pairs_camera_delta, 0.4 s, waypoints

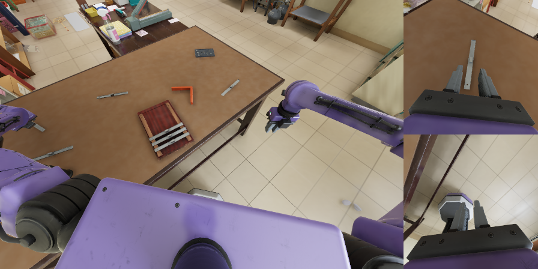R 307 -25 608, 0 48 88, 100 3 -1, 19. L -867 -64 674, -66 2 75, 46 -78 43, 38. Base. Camera 633, 0 -48 -88

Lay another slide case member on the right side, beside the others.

R: position x=+0 y=+0 z=+0 | L: position x=+1 y=+25 z=+44 | base forward=+0 left=+0 turn_left=+0.0
